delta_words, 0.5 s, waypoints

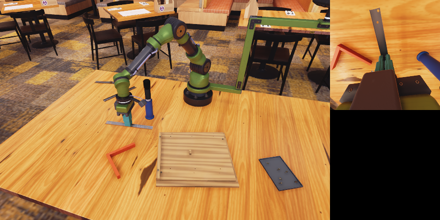R -185 644 758, 0 100 0, 20 0 98, 7. Camera 720, -1 60 80, 100 2 0

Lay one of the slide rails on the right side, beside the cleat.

R right 76 up 5 near 62 cw 34 close 7
